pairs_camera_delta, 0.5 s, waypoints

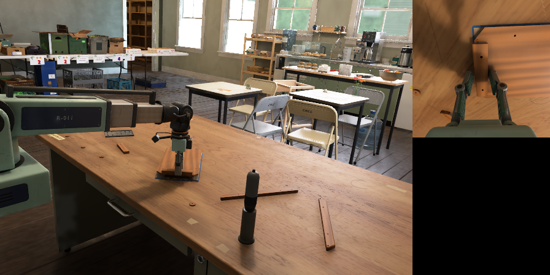R -107 123 1340, -5 95 31, 3 -31 95, 35. Base. Camera 578, 6 -95 -31

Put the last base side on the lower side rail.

position x=+0 y=-23 z=-7 rotation rx=+0.0 ry=+0.2 rz=+0.1
